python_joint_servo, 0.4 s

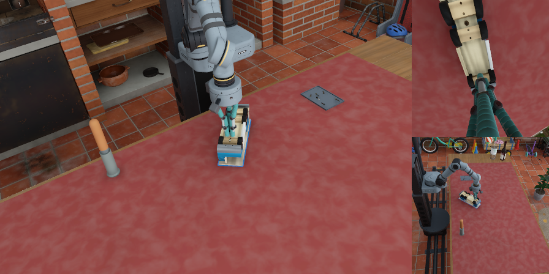R joints 39 -25 30 102 -15 57 161, 541 -187 103, 0 0 -100, 17 98 0, 5. Torso joints 677. Base. Camera 1436 -639 906, -72 29 -63, 46 88 -13
arm.servo_j([0.681, -0.440, 0.515, 1.781, -0.265, 0.987, 2.816])
arm.gripper.move(0.005)
torso.move(0.677)
base.move(0.000, 0.000, 0.000)

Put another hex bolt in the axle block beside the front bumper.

arm.servo_j([0.681, -0.436, 0.527, 1.773, -0.264, 0.984, 2.811])
arm.gripper.move(0.000)
